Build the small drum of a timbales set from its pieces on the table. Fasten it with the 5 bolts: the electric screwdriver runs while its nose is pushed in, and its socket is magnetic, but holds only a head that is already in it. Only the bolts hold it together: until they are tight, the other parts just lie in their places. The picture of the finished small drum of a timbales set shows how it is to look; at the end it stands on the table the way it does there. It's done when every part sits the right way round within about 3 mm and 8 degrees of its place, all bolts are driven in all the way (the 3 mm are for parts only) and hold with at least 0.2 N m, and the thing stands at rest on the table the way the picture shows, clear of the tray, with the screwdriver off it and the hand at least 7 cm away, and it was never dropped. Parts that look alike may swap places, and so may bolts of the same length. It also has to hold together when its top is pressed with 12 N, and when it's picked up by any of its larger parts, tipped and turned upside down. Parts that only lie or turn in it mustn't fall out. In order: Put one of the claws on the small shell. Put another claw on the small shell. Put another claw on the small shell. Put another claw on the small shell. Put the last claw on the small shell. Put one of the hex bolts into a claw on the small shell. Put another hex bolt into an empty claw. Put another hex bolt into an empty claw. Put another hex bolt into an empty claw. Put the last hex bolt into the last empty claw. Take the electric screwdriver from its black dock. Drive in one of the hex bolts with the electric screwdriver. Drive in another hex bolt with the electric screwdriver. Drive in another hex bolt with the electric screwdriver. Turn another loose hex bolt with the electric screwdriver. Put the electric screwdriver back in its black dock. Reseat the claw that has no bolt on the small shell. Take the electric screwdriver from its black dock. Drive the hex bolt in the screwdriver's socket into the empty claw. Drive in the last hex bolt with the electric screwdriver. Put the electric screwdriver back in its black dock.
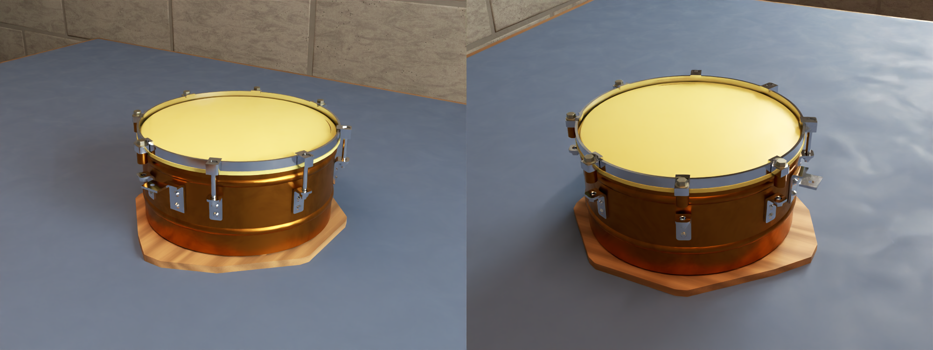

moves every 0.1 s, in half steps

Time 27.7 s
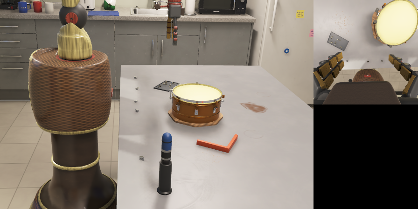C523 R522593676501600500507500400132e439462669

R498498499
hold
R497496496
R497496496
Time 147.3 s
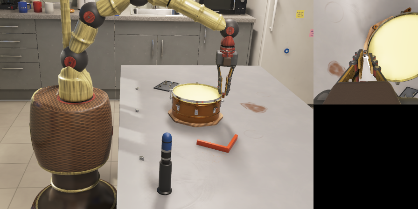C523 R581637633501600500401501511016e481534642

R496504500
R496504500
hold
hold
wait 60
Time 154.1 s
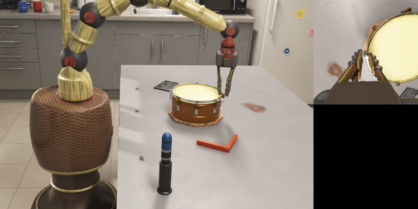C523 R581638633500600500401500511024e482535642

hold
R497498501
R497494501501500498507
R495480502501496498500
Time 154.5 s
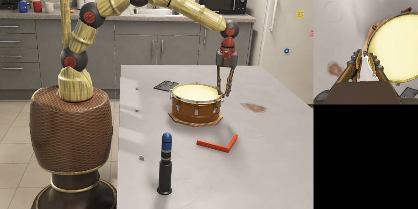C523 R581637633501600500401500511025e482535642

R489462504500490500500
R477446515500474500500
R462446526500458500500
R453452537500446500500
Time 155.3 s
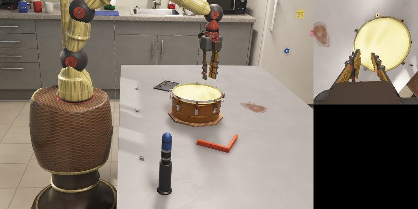C523 R563623646501600500416501445032e465521648

R441496546502440501500
R439500545500440500500
R437502545500442500500
R440504548501442503500
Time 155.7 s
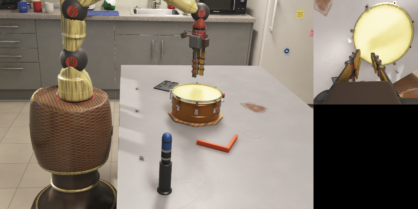C523 R549624656502600500449501414032e454516652

R442508549501442503500
R440514548502444501500
R436516546502444501500
R440514548500444500500
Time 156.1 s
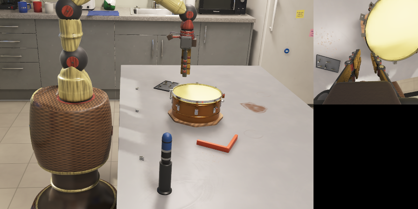C523 R537627667501600500489500401032e444513655

R442516549500444500500
R443518547502444501500
R439520545501444503500
R439520545501444503500
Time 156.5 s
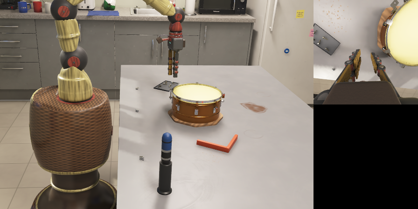C523 R524632677501600500531499405032e437512657

R438518547502444501500e470504507
R439520545502444501500
R439522545502446501500
R444520548502446501500
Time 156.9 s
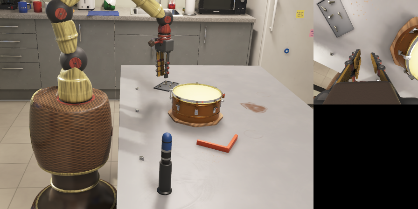C523 R512637687501600500567499426032e429512658

R446524549502446501500
R448524550502446501500
R445526551502446501500
R444528550502444501500
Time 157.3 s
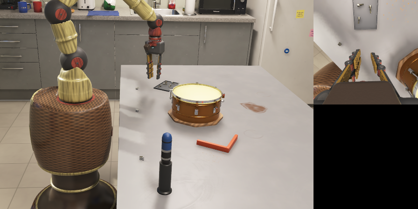C523 R501643699501600500591499460032e426512660

R443530547502444501500
R445530546502446501500
R444532544502446501500
R444534541502446501500
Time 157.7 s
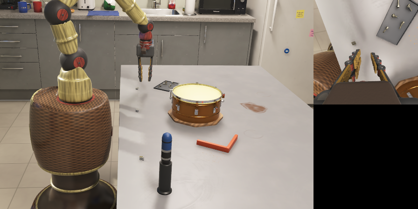C523 R489651709501600500600499500032e425513662

R445534537502450501500
R453532532502458501500
R462526526502466501500
R476524517502482501500
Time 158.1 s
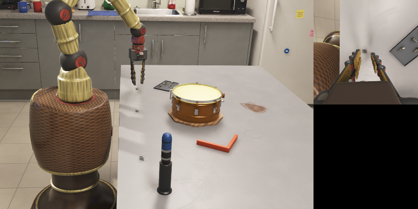C523 R480658716501600500596499529032e425515666

R487520509
R494510504502500501500
hold
hold
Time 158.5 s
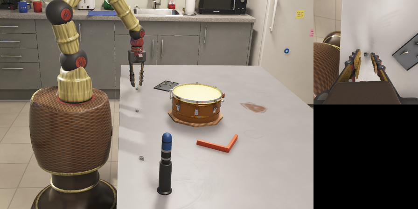C523 R479660717501600501595499530032e426516667

hold
hold
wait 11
R499498497500500500496
R499502497
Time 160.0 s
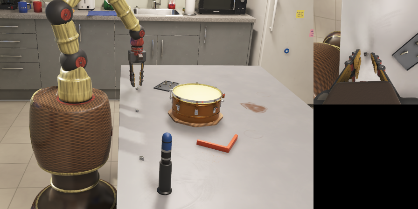C523 R479661717501600501596499530032e426516667

R499506497
R500508496500500500506
R500510496
R501510498
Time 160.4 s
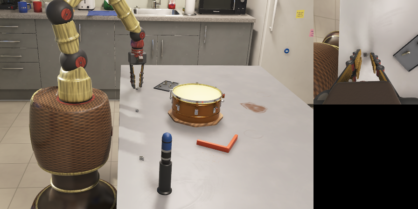C523 R479663716500600501596500530028e427517668

R501510498501498498500
R499508497
R497508496
R496508498
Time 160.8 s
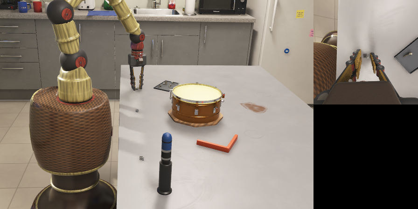C523 R479666716501600501595499530028e429518670

R498508499
R498498499
hold
hold
hold
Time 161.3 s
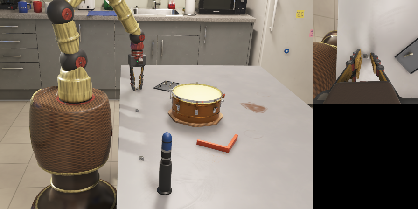C523 R479666716501600501595499531028e429518670

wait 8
R501496498
hold
R501494498
R500492500500500500472
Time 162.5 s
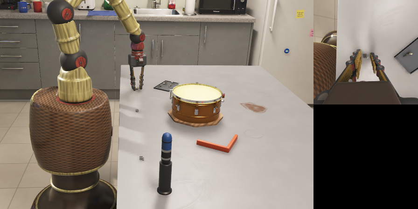C523 R480666716501600501595499531028e429518670

R498494499
hold
hold
hold
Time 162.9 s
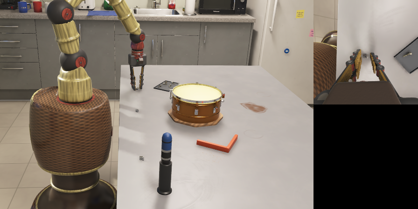C523 R480665716501600501595499531025e429518670

hold
hold
hold
hold
